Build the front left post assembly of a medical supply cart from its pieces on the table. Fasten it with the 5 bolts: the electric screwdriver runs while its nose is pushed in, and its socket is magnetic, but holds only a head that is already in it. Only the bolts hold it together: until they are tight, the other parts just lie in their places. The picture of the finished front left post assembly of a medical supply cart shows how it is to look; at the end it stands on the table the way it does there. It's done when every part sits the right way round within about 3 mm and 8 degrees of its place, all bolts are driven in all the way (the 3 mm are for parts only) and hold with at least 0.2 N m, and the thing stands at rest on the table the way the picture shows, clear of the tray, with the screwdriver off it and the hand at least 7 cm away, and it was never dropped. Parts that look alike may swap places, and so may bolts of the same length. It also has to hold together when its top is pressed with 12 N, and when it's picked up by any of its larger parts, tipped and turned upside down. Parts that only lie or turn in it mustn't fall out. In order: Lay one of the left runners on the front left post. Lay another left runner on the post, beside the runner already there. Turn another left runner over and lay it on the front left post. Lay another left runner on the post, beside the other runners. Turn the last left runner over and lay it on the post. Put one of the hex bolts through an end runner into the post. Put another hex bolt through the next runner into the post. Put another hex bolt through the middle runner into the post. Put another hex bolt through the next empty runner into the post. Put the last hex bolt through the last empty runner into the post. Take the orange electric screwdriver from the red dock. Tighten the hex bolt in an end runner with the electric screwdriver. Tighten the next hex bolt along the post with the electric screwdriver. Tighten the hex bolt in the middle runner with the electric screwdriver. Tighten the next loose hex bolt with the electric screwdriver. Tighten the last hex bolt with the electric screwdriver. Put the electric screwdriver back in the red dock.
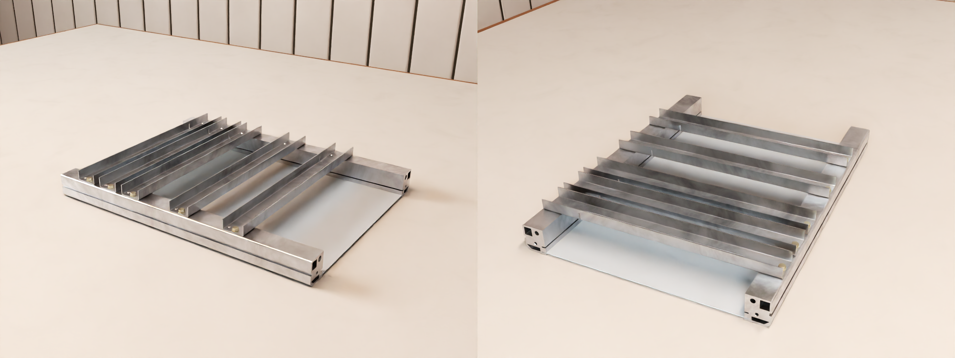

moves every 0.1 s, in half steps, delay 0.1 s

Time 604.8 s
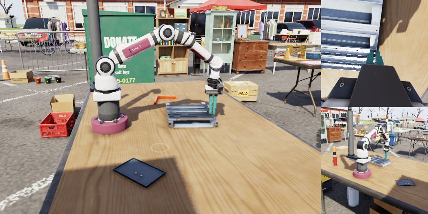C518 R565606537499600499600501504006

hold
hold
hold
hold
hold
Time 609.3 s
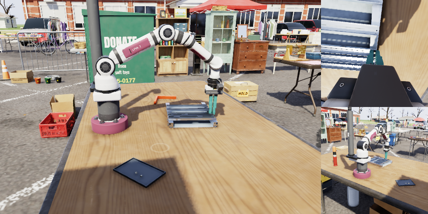C518 R565606537499600499600501504006

hold
hold
hold
hold
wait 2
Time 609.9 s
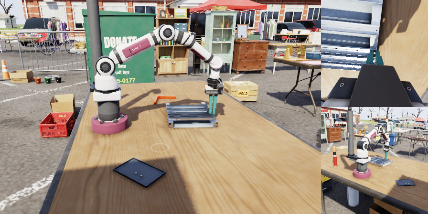C518 R565606537499600499600501504006

hold
R501500498500500500514
R501500498500500500506
hold
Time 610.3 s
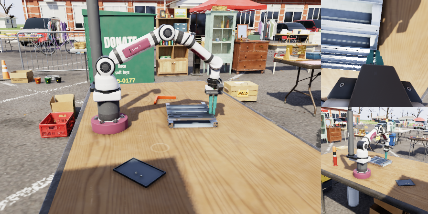C518 R565606537499600500600501504007

hold
hold
hold
hold
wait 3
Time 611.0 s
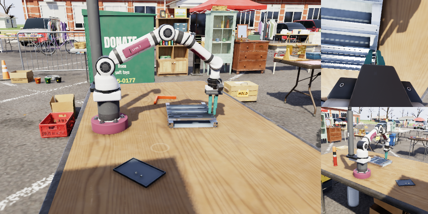C518 R565606537499600499600501504012

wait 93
R500496500
R500492500
R500484500
R500474500
R498466495500506500500
